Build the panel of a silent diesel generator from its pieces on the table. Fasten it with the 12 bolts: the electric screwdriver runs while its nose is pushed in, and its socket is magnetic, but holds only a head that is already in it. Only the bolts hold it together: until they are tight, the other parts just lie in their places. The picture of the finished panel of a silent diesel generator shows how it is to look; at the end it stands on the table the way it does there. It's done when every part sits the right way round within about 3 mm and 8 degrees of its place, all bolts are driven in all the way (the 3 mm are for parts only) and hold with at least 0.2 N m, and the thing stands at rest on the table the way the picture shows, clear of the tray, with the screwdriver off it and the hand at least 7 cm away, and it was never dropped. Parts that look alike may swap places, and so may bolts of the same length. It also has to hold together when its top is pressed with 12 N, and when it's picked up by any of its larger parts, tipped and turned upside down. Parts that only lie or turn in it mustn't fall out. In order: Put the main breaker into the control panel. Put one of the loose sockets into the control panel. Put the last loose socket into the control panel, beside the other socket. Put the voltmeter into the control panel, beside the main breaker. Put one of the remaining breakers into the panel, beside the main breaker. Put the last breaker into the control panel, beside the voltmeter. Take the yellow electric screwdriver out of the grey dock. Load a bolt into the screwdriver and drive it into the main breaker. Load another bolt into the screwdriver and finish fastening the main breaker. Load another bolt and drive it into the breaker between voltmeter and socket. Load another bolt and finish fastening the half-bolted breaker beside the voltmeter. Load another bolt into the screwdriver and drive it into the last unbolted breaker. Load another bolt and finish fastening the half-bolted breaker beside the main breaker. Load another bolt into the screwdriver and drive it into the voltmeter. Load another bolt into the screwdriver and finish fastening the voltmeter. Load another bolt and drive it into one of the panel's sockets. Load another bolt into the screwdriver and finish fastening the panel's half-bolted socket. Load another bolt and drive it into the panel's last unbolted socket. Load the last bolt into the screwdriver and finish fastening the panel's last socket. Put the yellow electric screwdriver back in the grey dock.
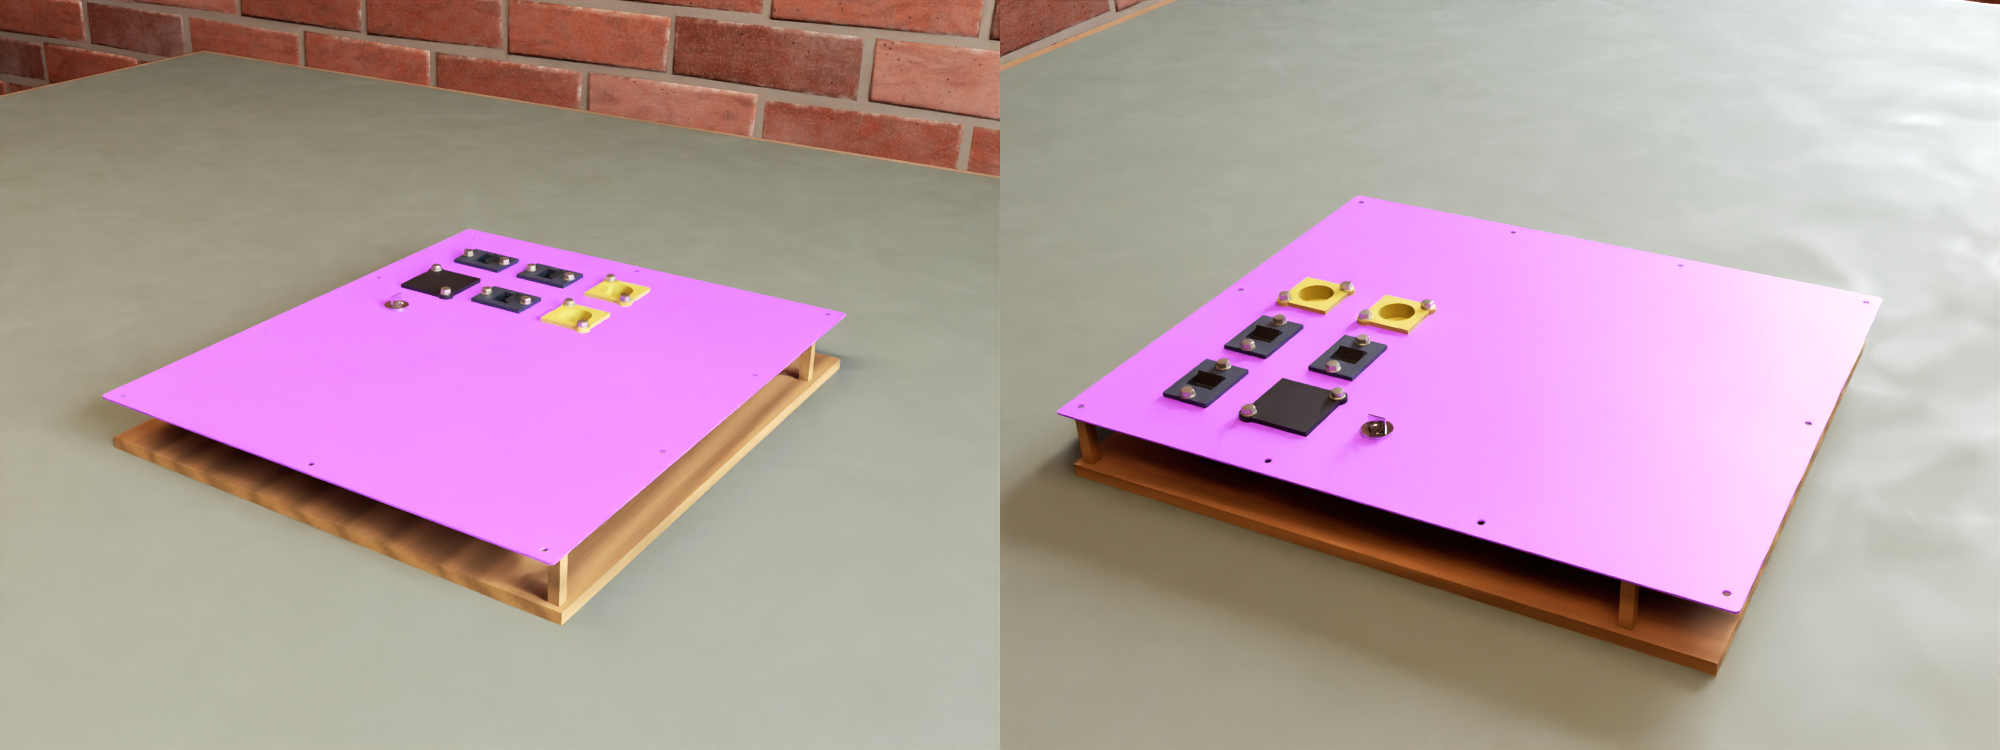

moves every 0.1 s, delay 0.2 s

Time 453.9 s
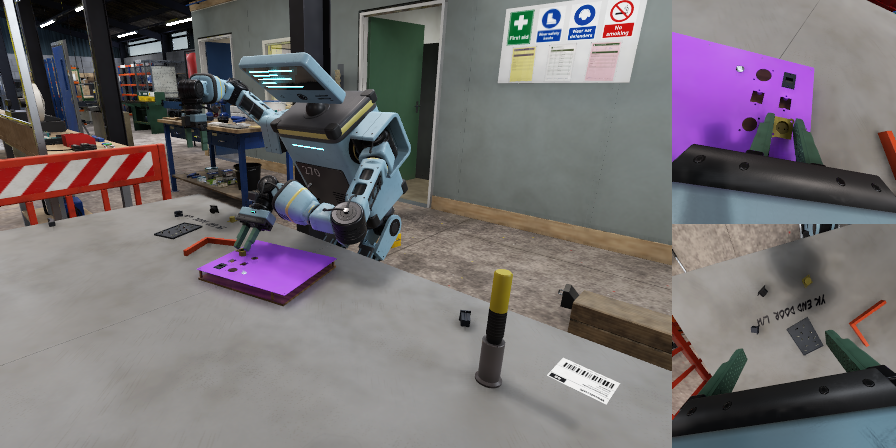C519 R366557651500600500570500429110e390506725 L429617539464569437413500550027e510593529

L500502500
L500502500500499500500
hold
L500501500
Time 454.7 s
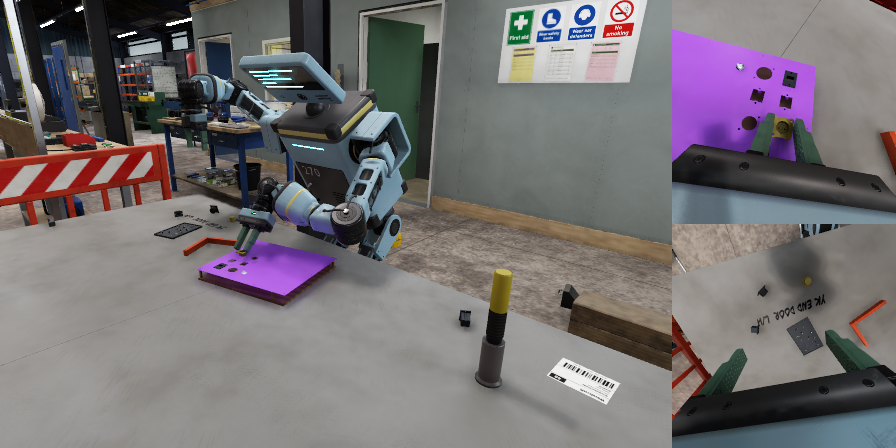C519 R366557651500600500570500429110e390506725 L429618539464569437413500549027e510593529

L500502500
hold
L500502500
hold
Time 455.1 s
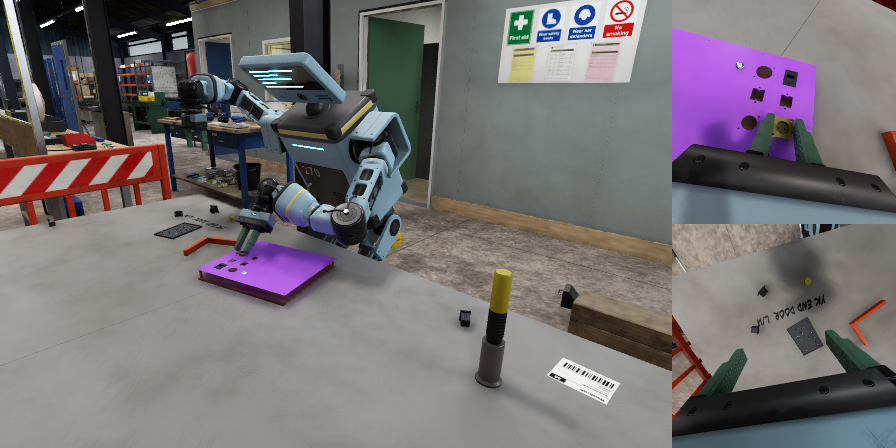C519 R366557651500600500570500429110e390506725 L429619539464569437413500549027e511594530

L500501500
L500501500
L500502501
hold
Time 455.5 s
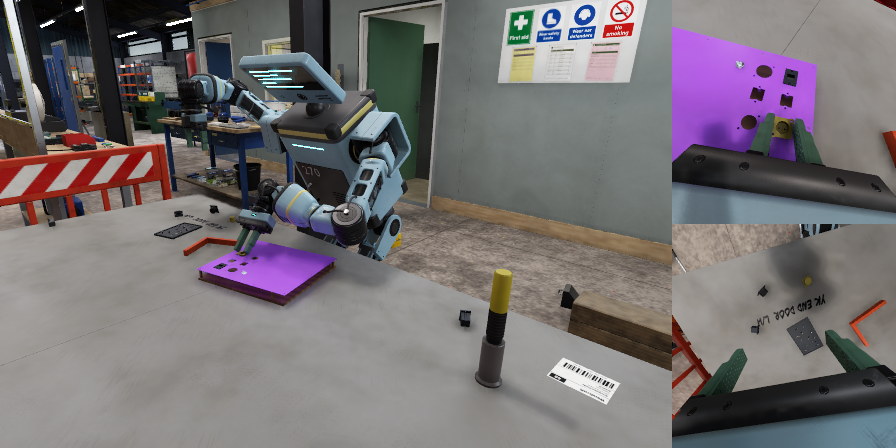C519 R366557651500600500570500429110e390506725 L429619539464569437413500549027e511594530

L499501500
L499502500
hold
L500501500
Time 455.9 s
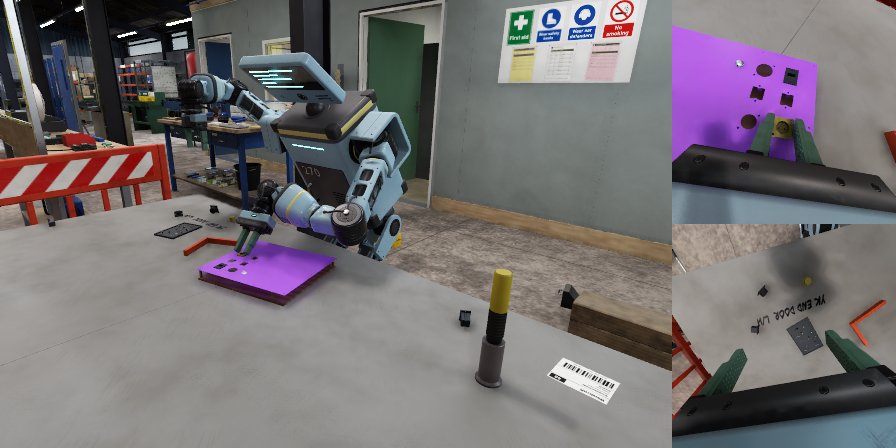C519 R366557651500600500570500429110e390506725 L429620539464569436413500549027e511594530

L500501500
L500502500
hold
L500502500
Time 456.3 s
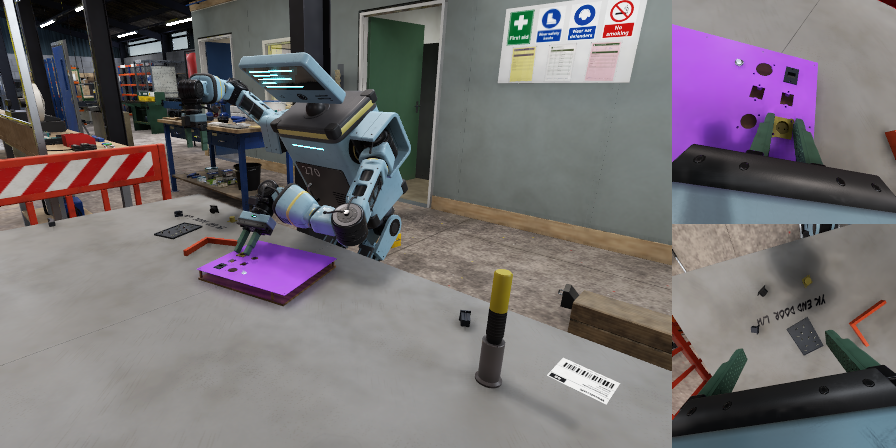C519 R366557651500600500570500429110e390506725 L429620539464569437413500549027e511594530

hold
hold
L500502500500500499500
hold
hold
L500500500500500500500
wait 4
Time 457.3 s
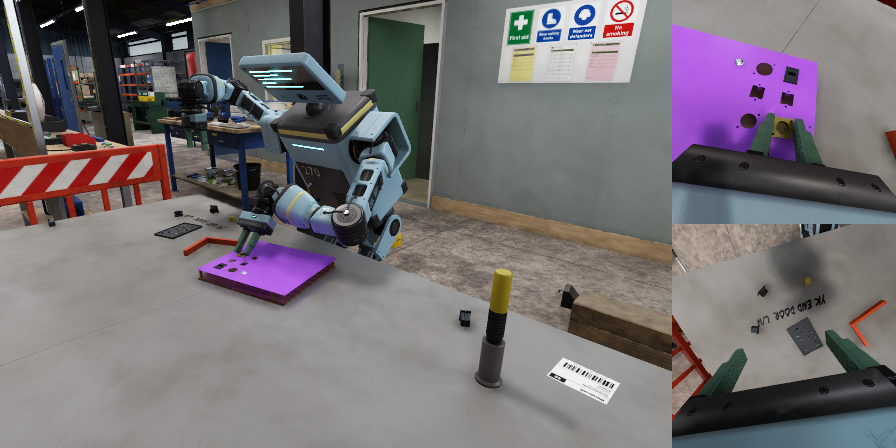C519 R366557651500600500570500429110e390506725 L429620539464568436413500549027e511594530

hold
L500500500500500500514
L500500500500500500504
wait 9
L500499500
L500498500
L500494501
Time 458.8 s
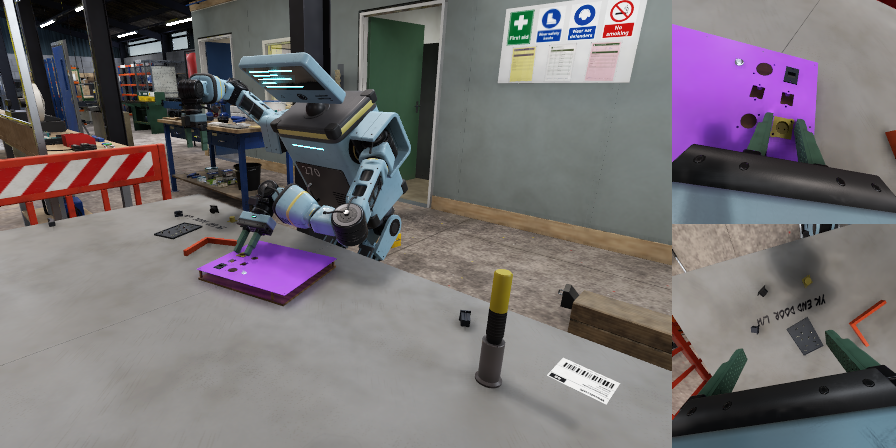C519 R366557651500600500570500429110e390506725 L429620539464568436413500549031e511594530

L501490503500500500505
L501484503
L502479502500500500513
L502477501
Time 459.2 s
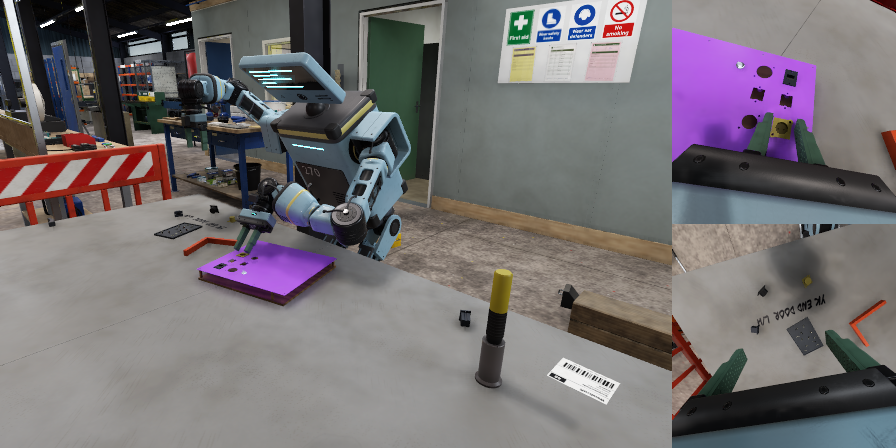C519 R366557651500600500570500429110e390506725 L429618539464568436413500549031e510593530

L501478501
L500482501
L500488500
L500495500
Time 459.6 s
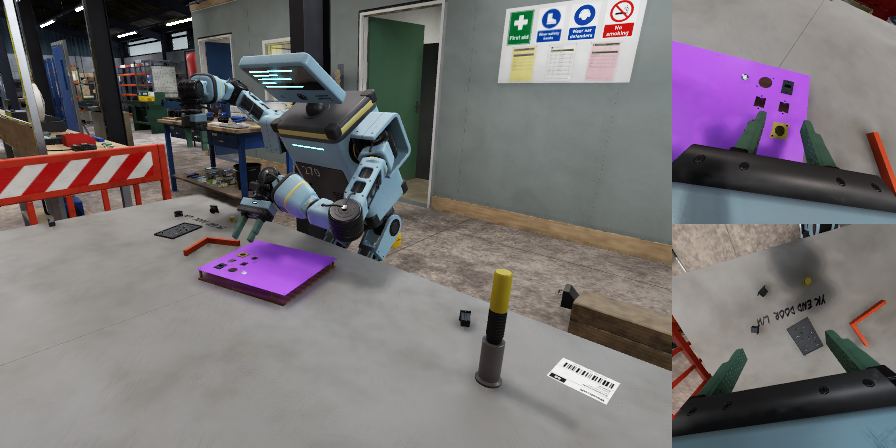C519 R366557651500600500570500429110e390506725 L430608540464568436413500549049e508590528

hold
L500500500
hold
hold
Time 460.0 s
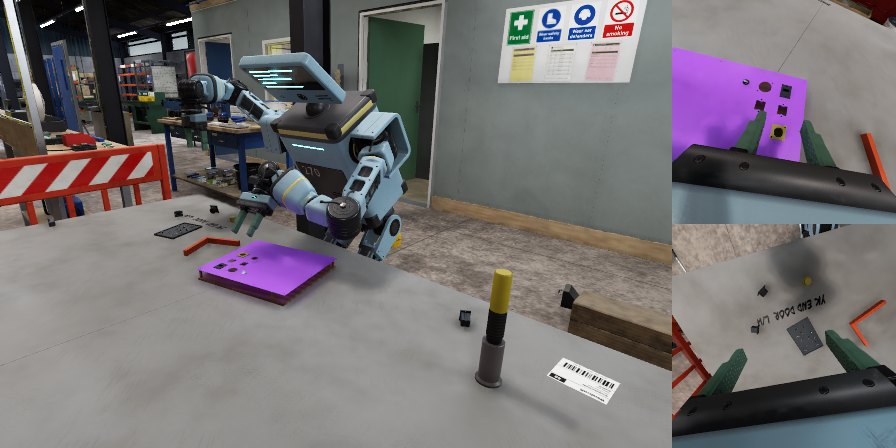C519 R366557651500600500570500429110e390506725 L430605540464568436413500549049e507589528

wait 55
R499500500
R498501499498499501500
R496502498497498502500
R493503497495498503500e501503505
R490504495494497504500
R488504495492495504500e501506508
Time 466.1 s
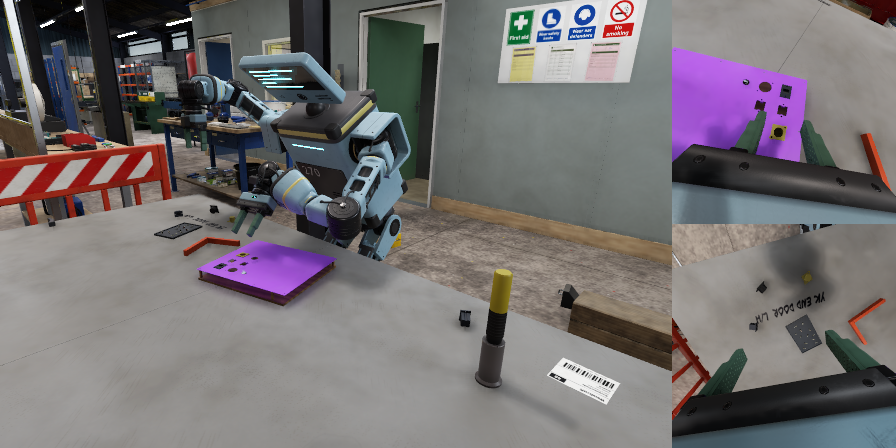C519 R365558651499600497571499430110e390507726 L430605540464568436413500549049e507589528

R486505494491495505500
R484504492489494507500e502510511
R483505490488492509500e503511511
R481503488487491511500e502514512
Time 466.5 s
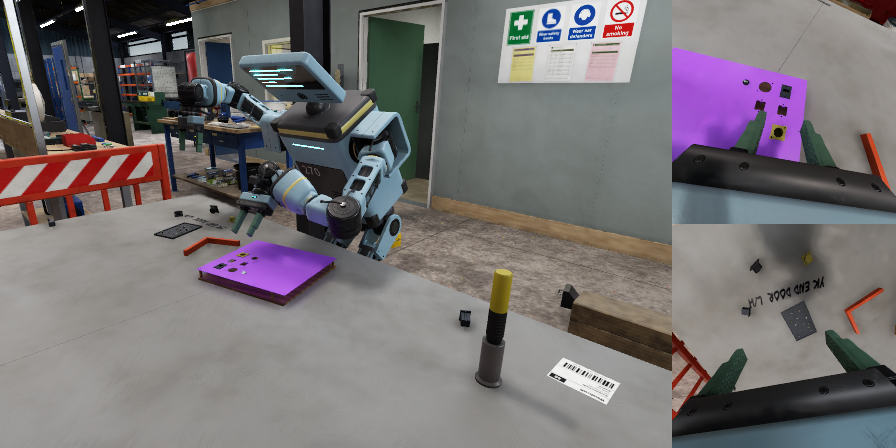C519 R359560648492598483576496435110e390510729 L430605540464568436413500549049e507588528

R481502487487490512500e500517512
R481500485486489513500e500518512
R481499483485488515500e500520512
R482497481484487517500e500522512
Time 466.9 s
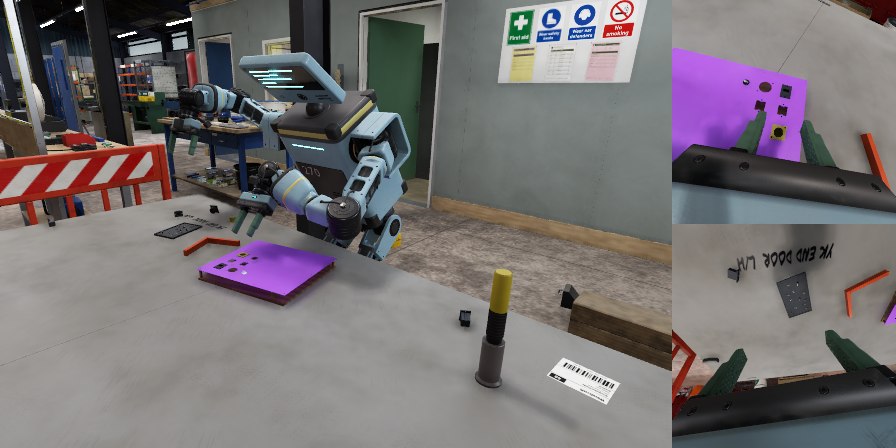C519 R351561642480590463586498448110e391516734 L430605540464568436413500549049e507589528

R485494478484486518500e499524511
R488490476483485520500e498525509
R491487475483485523500e498527508
R494483475483486525500e497526505
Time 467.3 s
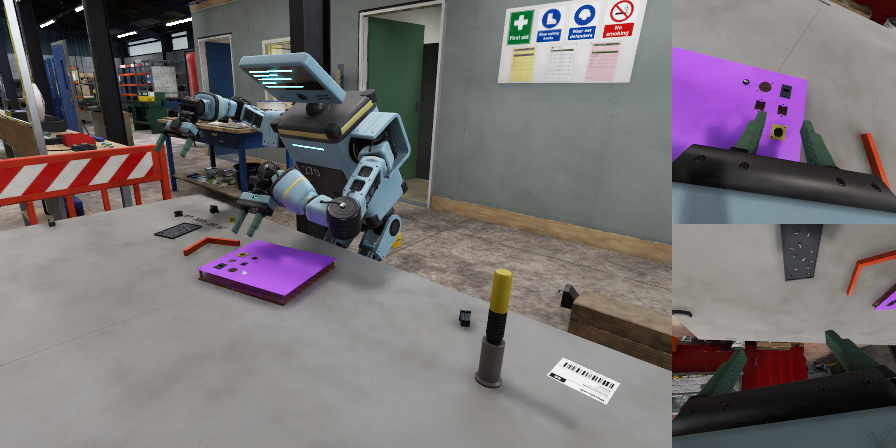C519 R344559633469571437593511466110e390525739 L430605540464568436413500549049e507589528

R496479475483486528500
R498475479485488530500e498520502
R500475484488490530500
R501474489490492530500e499509501
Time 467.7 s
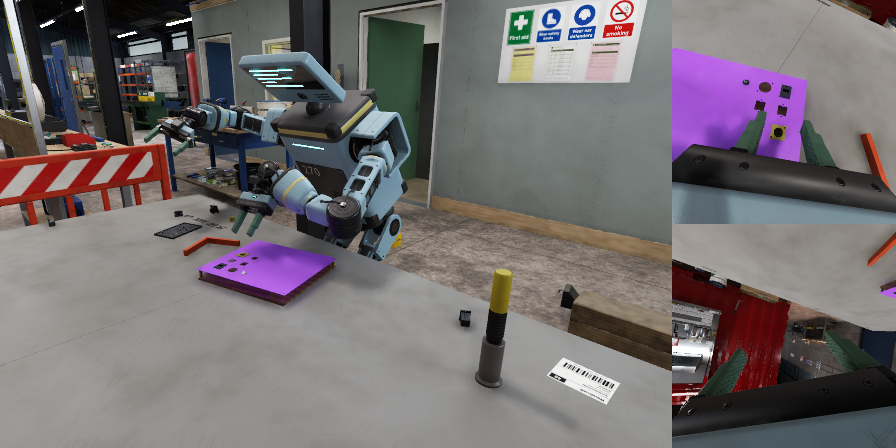C519 R342551623463538415589542480110e389536741 L430605540464568436413500549049e507588528

R503475493493491533500
R507478493495490537500
R513484493497489541500
R520485493497486544500
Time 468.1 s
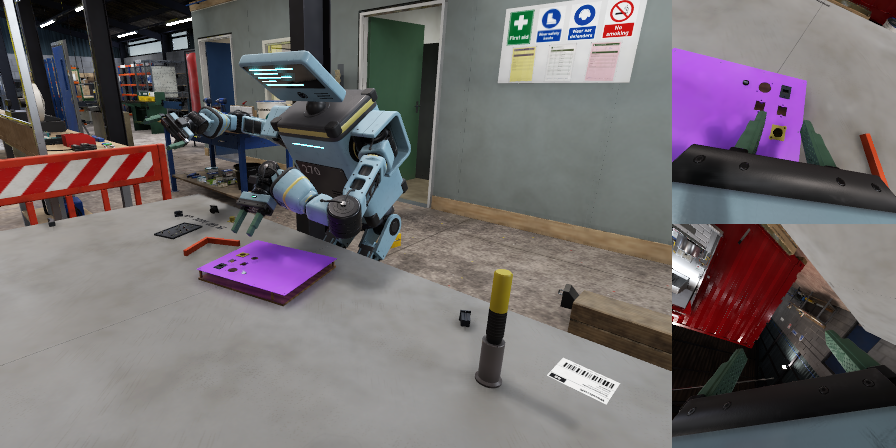C519 R343540618465508407561578484110e389540742 L430605540464568436413500549049e507588528

R527491495498485546500
R533498496498485546500
R537505497498484545500e498509498
R539513499498483544500
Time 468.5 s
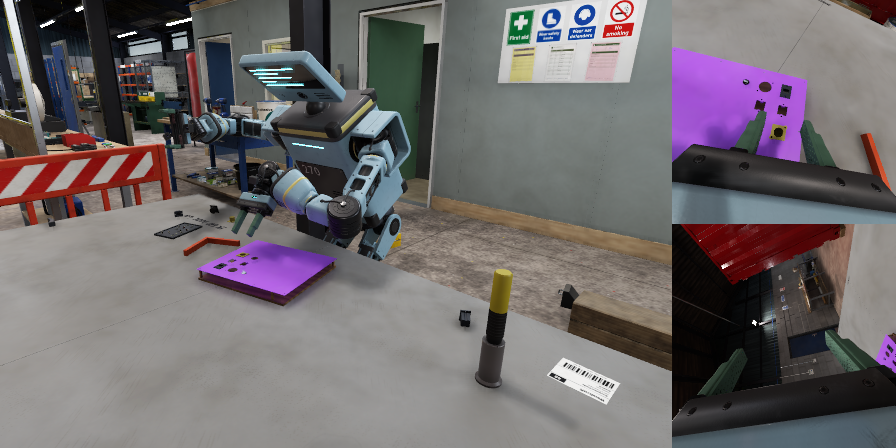C519 R353535616488487402501599487110e388544741 L430605540464568436413500549049e507588528

R541520502498482542500
R541525506498481540500
R539531509499480537500 L500500500
R536535512499479535500
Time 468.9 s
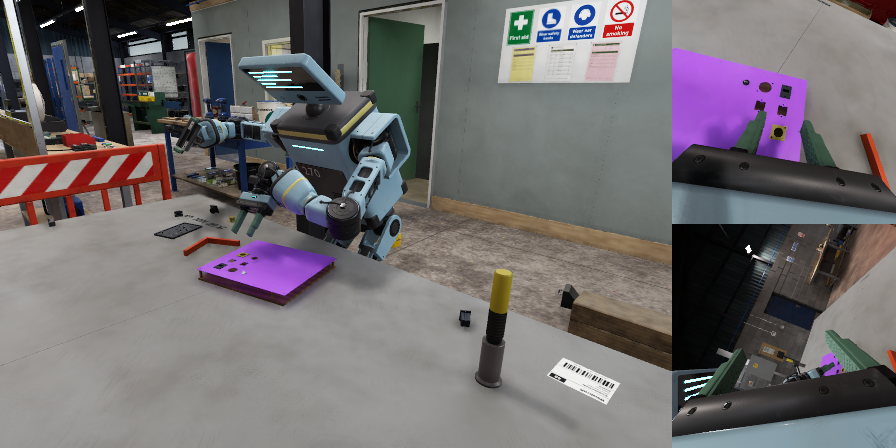C519 R371542616523487404443579476110e387547740 L430605540464568436413500549049e507589528

R533538515499479532500
R529539517499479530500
R525539520500479527500
R520538522501480524500e497500497
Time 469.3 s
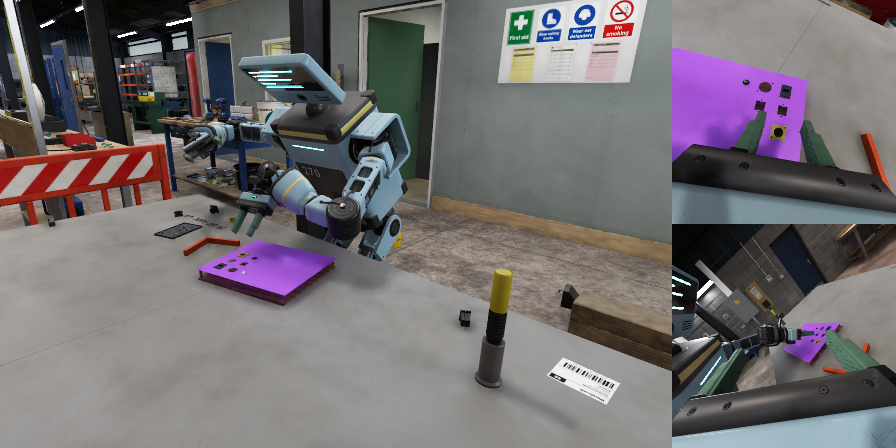C519 R385556621551503414423546456110e386549739 L430605540464568436413500549049e507589528

R516535522501480522500
R512533523501481519500
R509532523501482516500e497501497
R507527522502483514500 Le498503499
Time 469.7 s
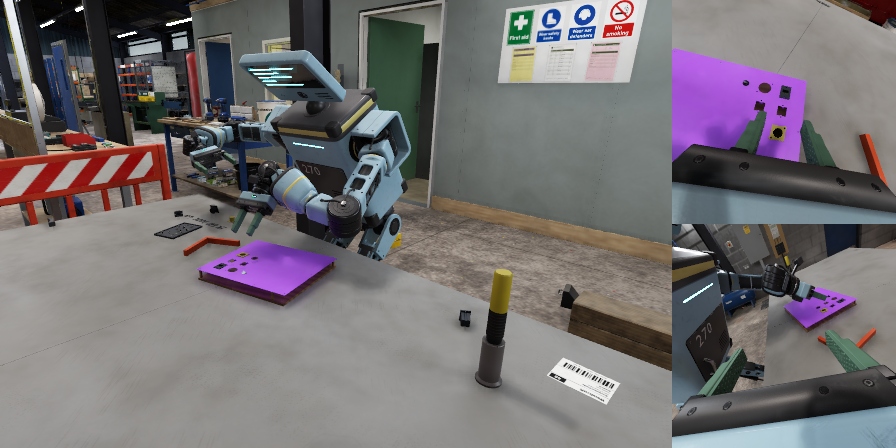C519 R395574632571529436430514430110e385550738 L430605540464568436413500549049e507588528

R504523519502485512500e497500497
R503519517502488510500 Le498503499
R501514515501490509500e499496499
R501514513502491505500 Le498505500
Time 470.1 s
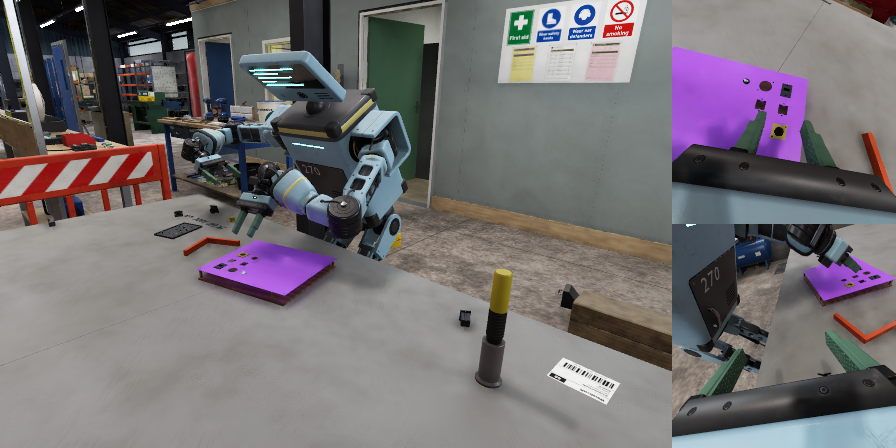C519 R397585641576545454448502415110e384551737 L430604540464568436413500549049e507588528

R499507509501494504500e499497499
R500506506501496502500 Le499504500
R500501502e499496500
Le499504500
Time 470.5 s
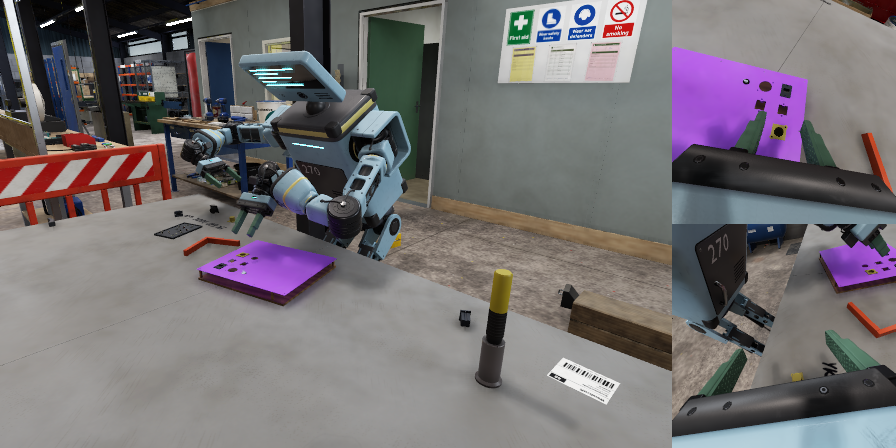C519 R397590646577552464458500409110e384552736 L429604540464568436413500549049e507588528

Re500496501
Le499504499
Re500497501
Le499504500
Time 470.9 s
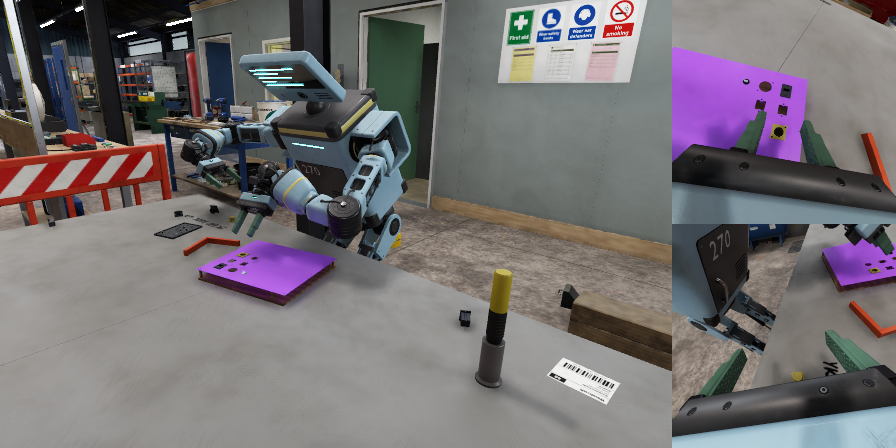C519 R397591646578552465459501409110e384551736 L430605540464568436413501549049e507588528

Re500496501
Le499503500
R499499500e500497501
hold
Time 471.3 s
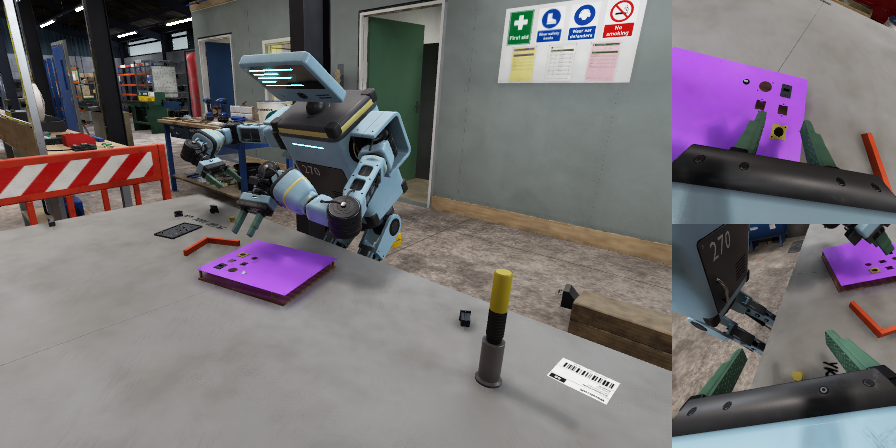C519 R397590646577553465458500409110e384551736 L430604540464568436413500549049e507588528

hold
hold
hold
hold
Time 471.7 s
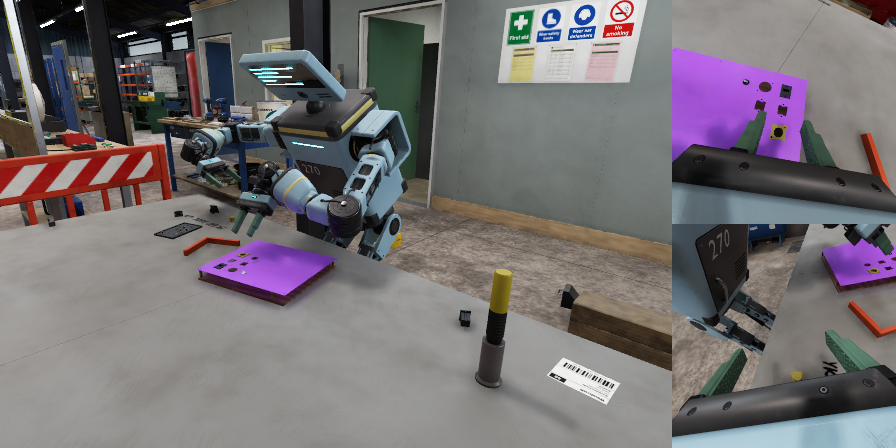C519 R397591646577553465458500409110e384550736 L430605540464568436413500549049e507588528

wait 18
R500501500 L501500499
R500506500 L504497498501502499500
R500514500500500501460 L510493496501504498500
R501525500500500501460 L517487493502506498500
R501533500500500500460 L523482490503508497500
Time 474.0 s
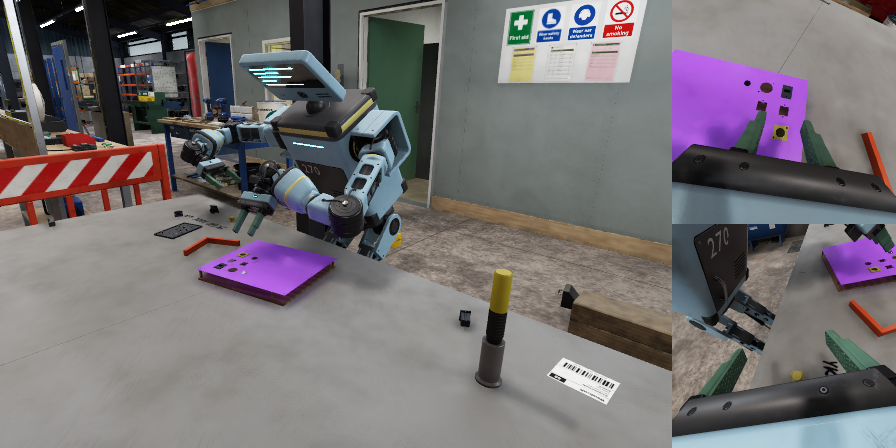C519 R397593646577553465458500409110e384551736 L431604539464569438414501551049e508587528

R501536500500500500460 L530478486503511496500
R500534501500500501469 L533476484504513495500
R500526501 L535474484504513494500
R499517500 L535475485504513494500
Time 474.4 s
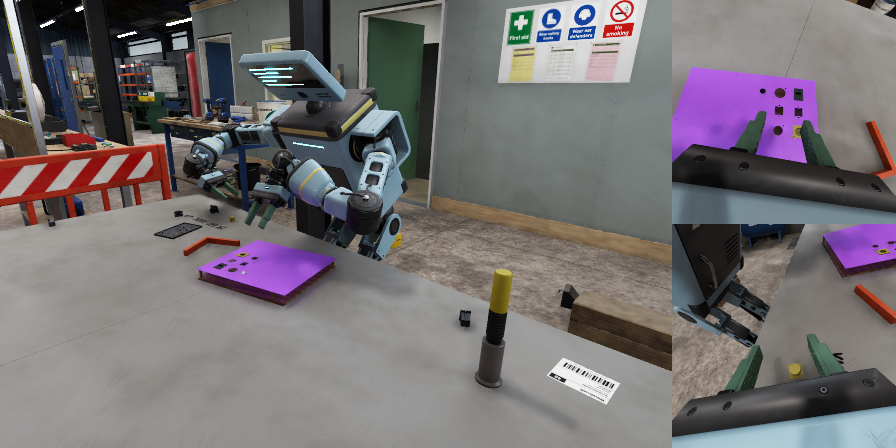C519 R397607646577553465459500409056e383554734 L442596534459573446422503563049e520582521

R499508500 L535476485504513495500
L536475485504513495500
L537475486504513495500
L537475486504513495500
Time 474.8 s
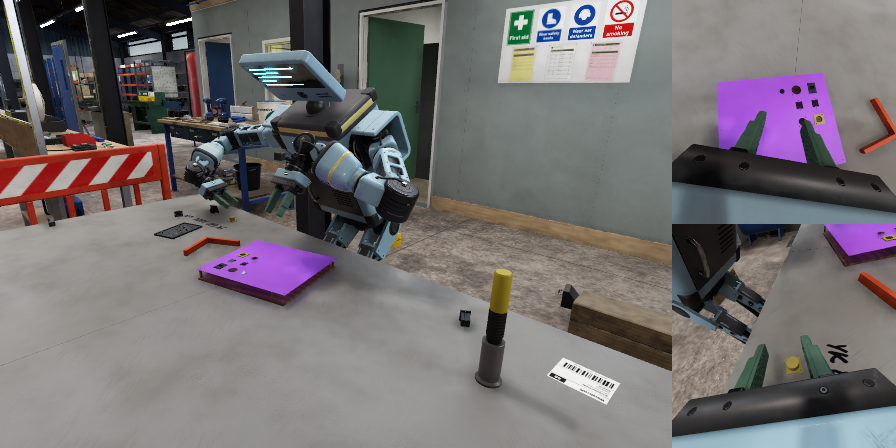C519 R397613646577553465459500409046e382556733 L458584528455580460437504578049e542572515

L538476487504513494500
L538475486504513494500
L536475486505512495500
L534475486505512495500
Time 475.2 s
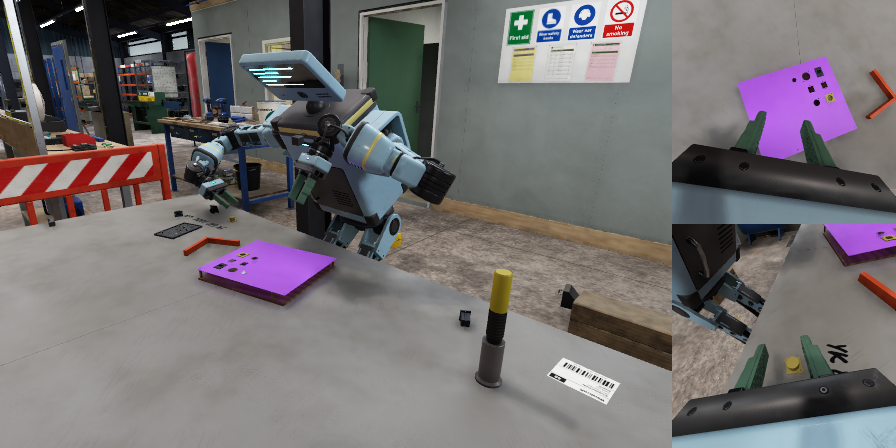C519 R397613646577553465459500409046e382556733 L475573522455585473454504589049e565560517

L530477488504511495500
L526481490503510496500
L519487493502507497500
L512492496501504498500
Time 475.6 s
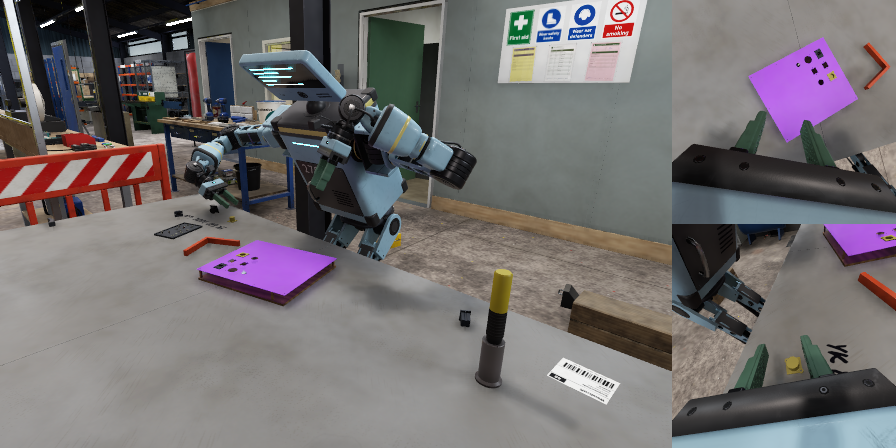C519 R397613646577553465459500409046e382556733 L489562516458590487471501596049e579551522

L505496498
L501499499
L499500500500500500500
hold
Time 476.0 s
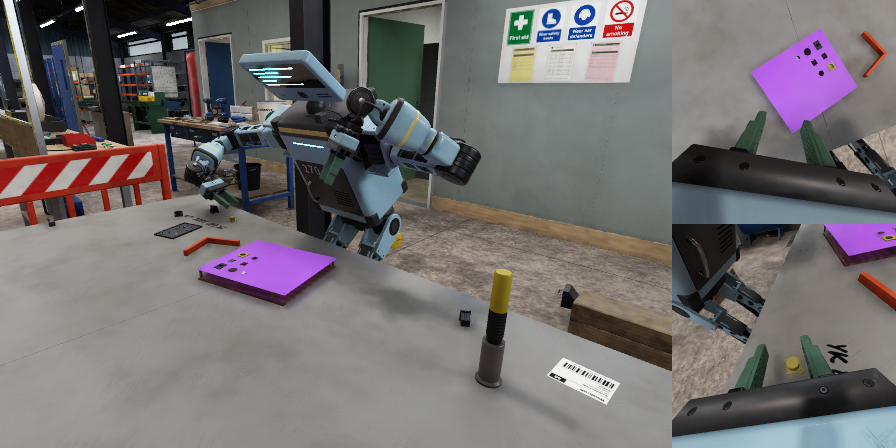C519 R397613646577553465459500409046e382556733 L494559514459591490476500597049e582549524

hold
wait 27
R499502499
R498506499500501499491
R498511499
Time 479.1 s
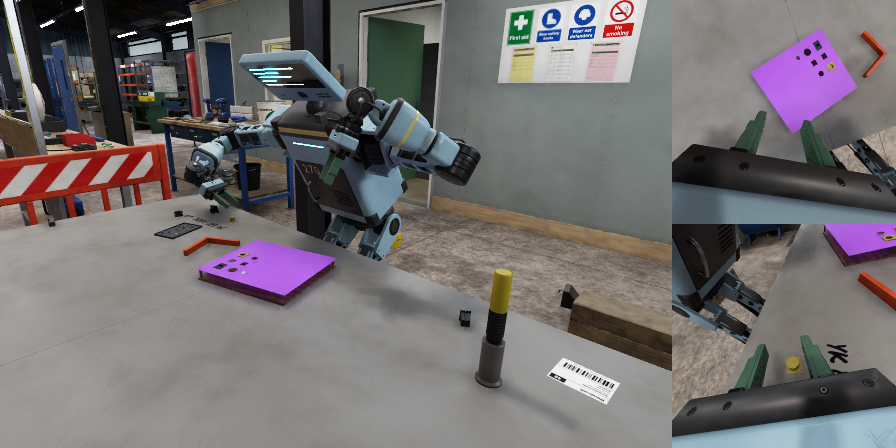C519 R397613646577553465459500409046e382556733 L494559514459591490476500597049e582549524

R497515500500501499500
R497519500
R498521500501500499493
R499518499
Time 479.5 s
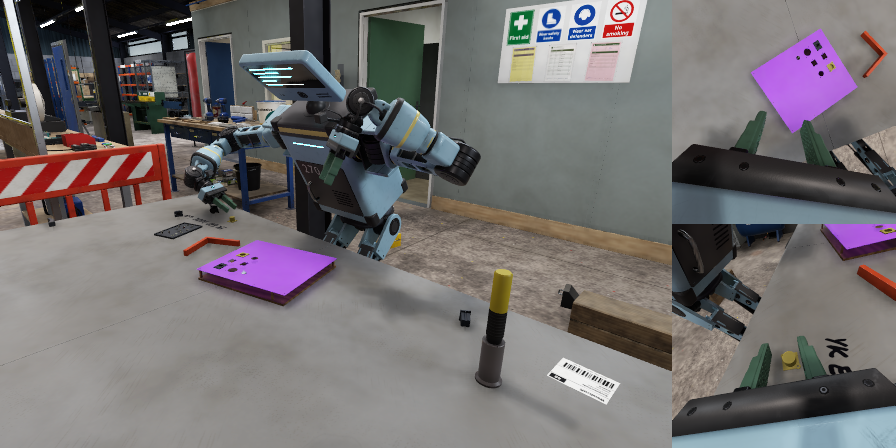C519 R396618646577552464457500410037e381558731 L494559514459591490476500597049e582549524

R499514499
R500509500
R501505500
R500502500
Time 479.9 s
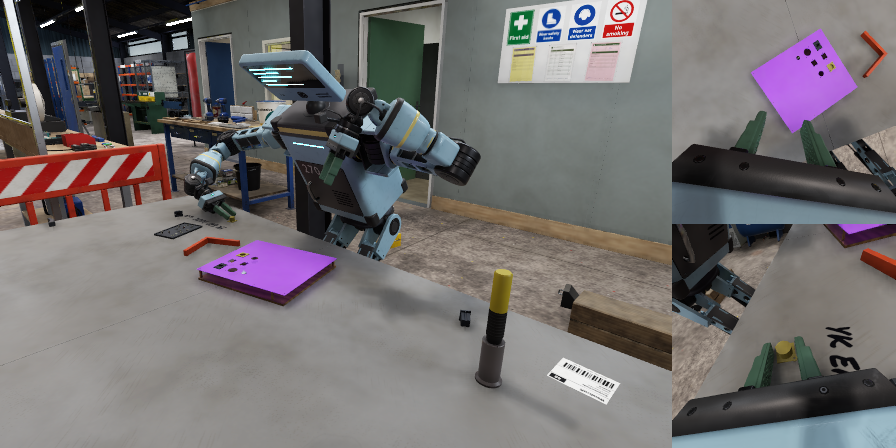C519 R395625646578552464458502409030e380562729 L493559514459591490476500597049e582549524

hold
R500500500500500500470
hold
R500500500
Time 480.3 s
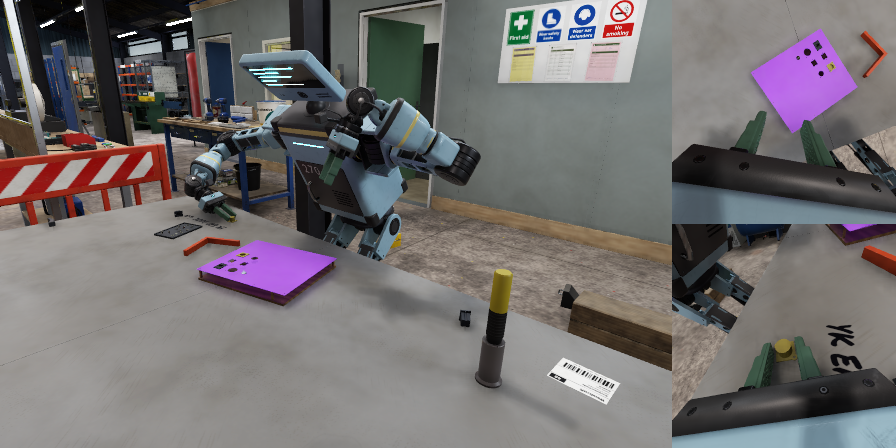C519 R396627646578552464457501409030e380562728 L494559514459591490476500597049e582549524

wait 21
R500497500
R500493500500501500500
R500488500502502499500
R501484500505503498500
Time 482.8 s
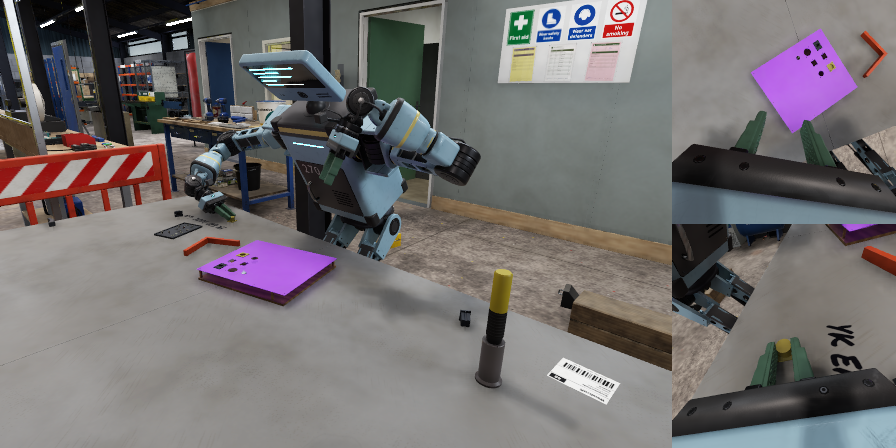C519 R396626646578552464457502410020e380562728 L494559514459591490476500597049e582549524

R501481500511505496500
R500481500517508493500
R499484500522512491500
R499488500526514491500
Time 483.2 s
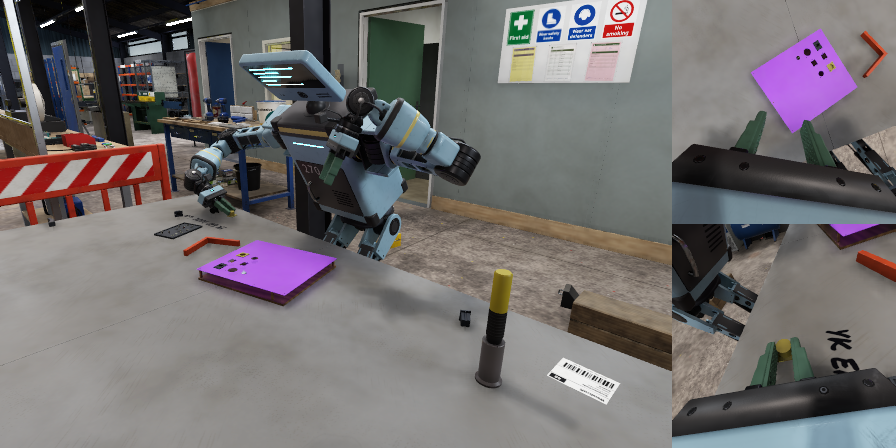C519 R396619646577553465453511412020e381559730 L494559514459591490476500597049e582549524

R500491500528515491500
R500493499529516491500
R500494500530516491500e496496495
R500496500529516492500
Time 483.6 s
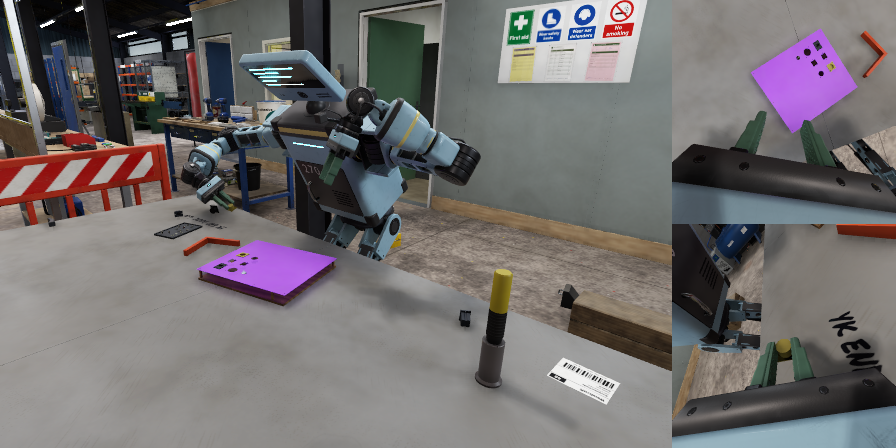C519 R396614646578555470441547435020e380558730 L494559514459591490476500597049e582549524

R499497500529517493500
R499498500529517493500
R499499500529517493500
R500501500529517494500
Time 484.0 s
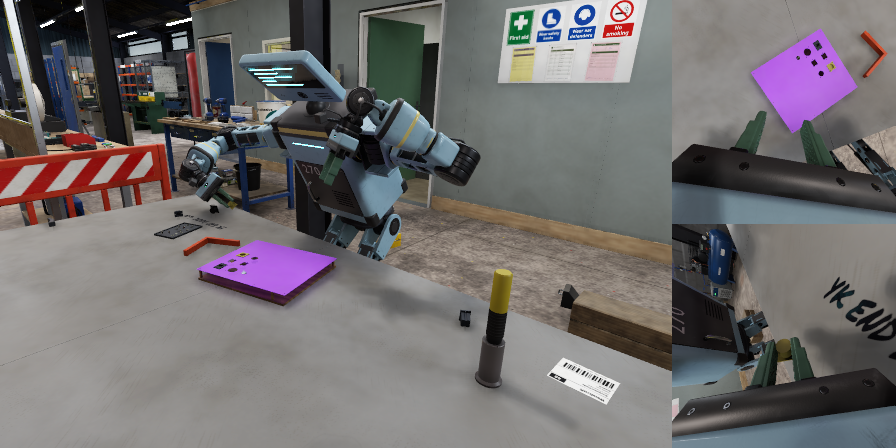C519 R396612646578558475438575479020e379557728 L494559514459591490476500597049e582549524

R499502500529517495500
R499503501529518496500
R500505501529519496500
R500506500529518497500
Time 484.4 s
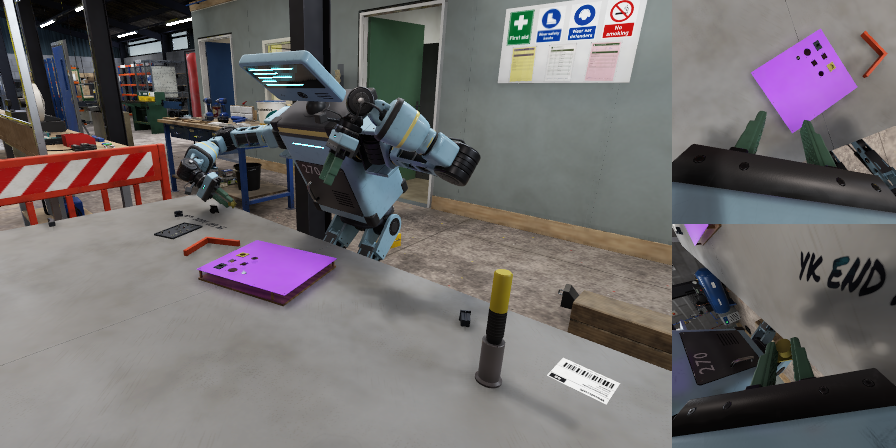C519 R395612646578560481446579530020e378557726 L494559514459591490476500597049e582549524

R499506499529518497500
R499507499528519498500
R499510500528519498500
R499512501528519499500e496499492
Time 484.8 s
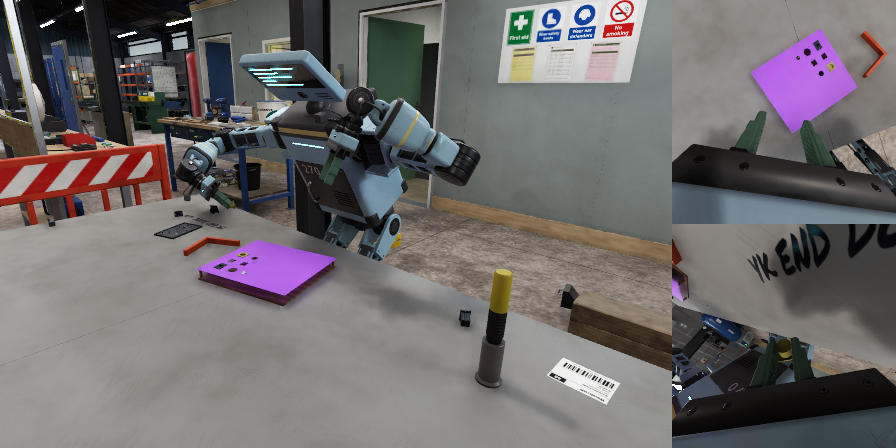C519 R395614646576563487465557574020e376558723 L494559514459591490476500597049e582549524

R499514501525517500500
R499514500520514500500
R500515501514510500500
R499514500509507500500
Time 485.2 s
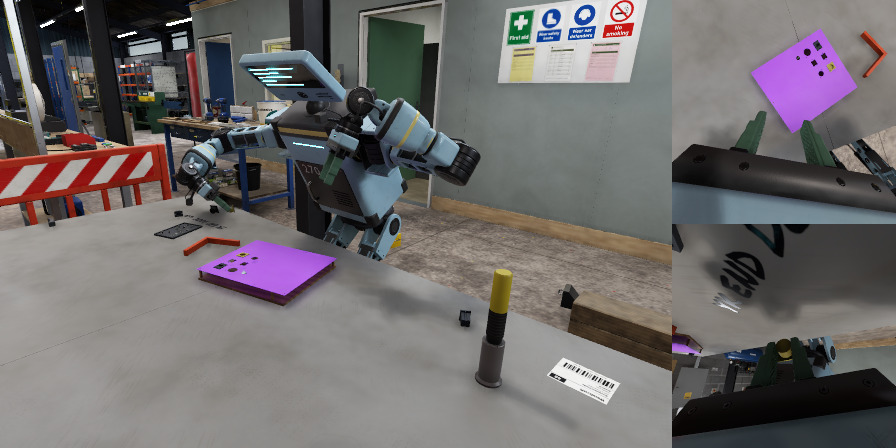C519 R395618646575566492487525596020e375558720 L493559514459591490476500597049e582549524

R500511500
R500507500501501500500
hold
hold
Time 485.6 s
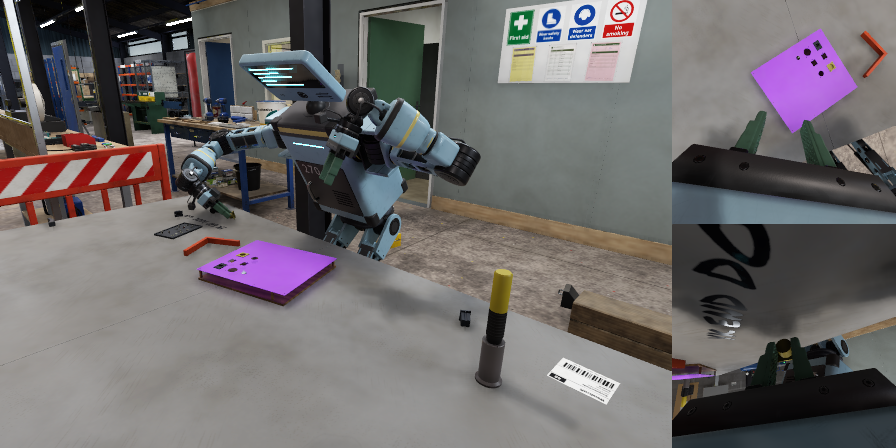C519 R394625646574567495501506600020e374560718 L494559514459591490476500597049e582549524

R500500500
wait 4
R500502500
R500503500
R500504500
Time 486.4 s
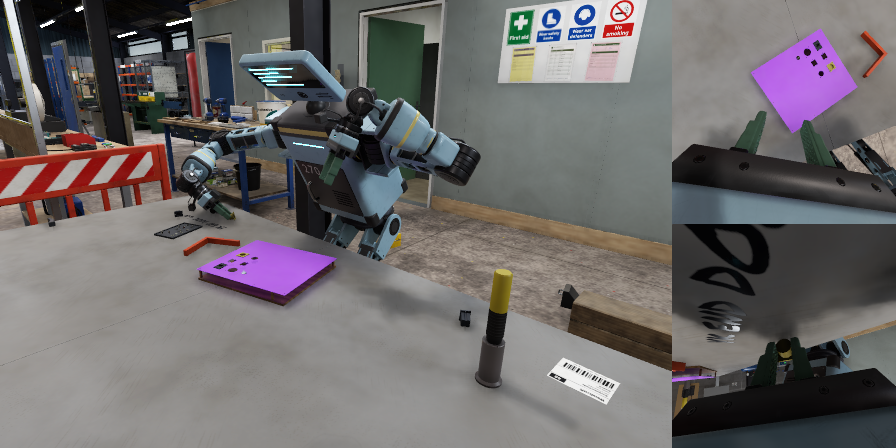C519 R394626646574567495502506600020e374560717 L494559514459591490476500597049e582549524

R500504499
R500503499
R500503500
R500500500
